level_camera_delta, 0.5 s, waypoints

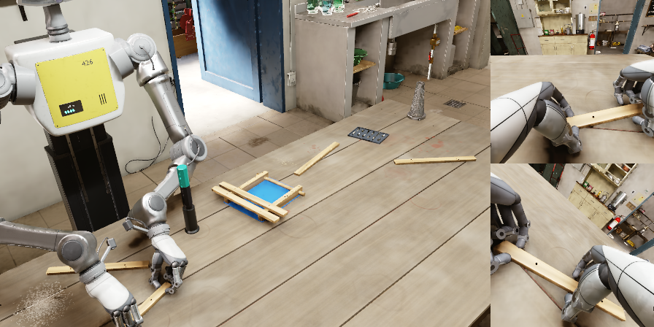R -358 871 746, 2 100 -2, 77 -3 -63, 21, tips 15 24 122, 17 77 124, 7 47 80, -11 44 71. L -286 871 848, -25 85 -47, -87 2 50, 9, tips 17 -31 122, 18 -66 123, 7 -47 70, -11 -45 62. Base. Camera 876, -4 50 87, 100 7 0

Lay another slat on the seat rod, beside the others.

R500502500500500500498t500502500i500500500m500500500r500500500 L501497499500500500491t501487496i503512494m500499498r500499499 B500500500
